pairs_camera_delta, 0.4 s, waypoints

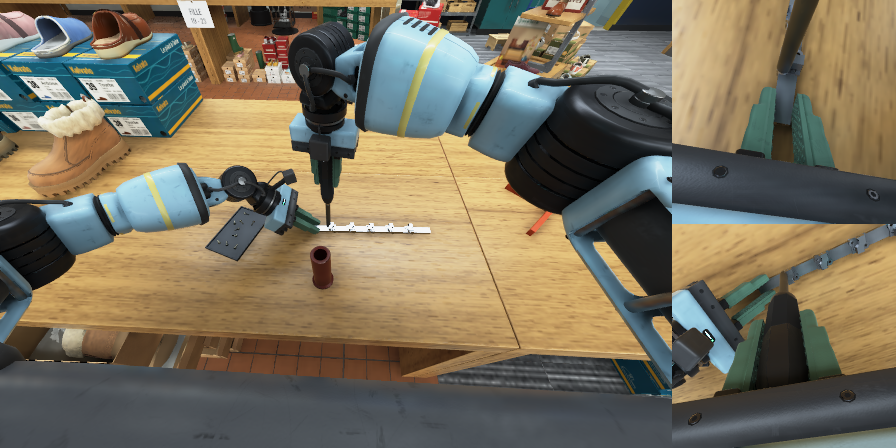R -19 -93 472, -1 61 79, 98 18 -13, 27. L -56 5 594, 74 42 52, -3 80 -60, 15. Base. Camera 1253, 0 -61 -80

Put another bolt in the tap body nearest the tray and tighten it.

R: position x=+0 y=+0 z=+0 rotation rx=-0.2 ry=+0.2 rz=-0.1 grip=-27 | L: position x=+0 y=+0 z=+0 rotation rx=-0.1 ry=+0.1 rz=+0.0 grip=-15 | base forward=+0 left=+0 turn_left=+0.0
